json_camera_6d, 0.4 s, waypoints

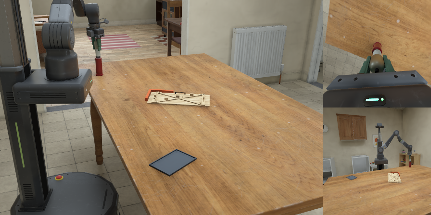R -390 -361 2088, 3 90 44, 75 27 -60, 34. Base. Camera 1420, 0 -92 -39
{"arm": {"position": [-0.390, -0.361, 2.088], "rotation": [0.655, -0.354, 0.667, 0.755, 0.271, -0.597], "gripper": 0.034}, "base": [0.000, 0.000, 0.000]}

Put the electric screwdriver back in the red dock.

{"arm": {"position": [-0.390, -0.357, 2.089], "rotation": [0.655, -0.353, 0.668, 0.755, 0.272, -0.597], "gripper": 0.001}, "base": [0.000, 0.000, 0.000]}
